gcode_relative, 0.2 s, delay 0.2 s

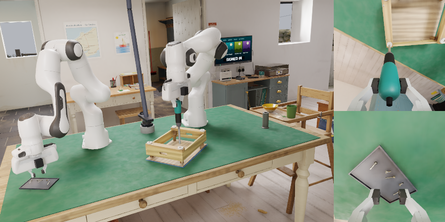R 395 -692 52, 0 0 -100, -33 94 0, 33. L 582 -31 326, 0 0 -100, -52 85 0, 35. Camera 1746 -580 650, -89 37 -27, 40 91 -6

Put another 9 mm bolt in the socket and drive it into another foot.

T1 G91 G1 X-1.2 Y-4.8 Z-0.5 A0.0 B0.0 C16.1 S21.7
T2 G91 G1 X-0.1 Y0.3 Z-2.4 A0.0 B0.0 C0.0 S24.7
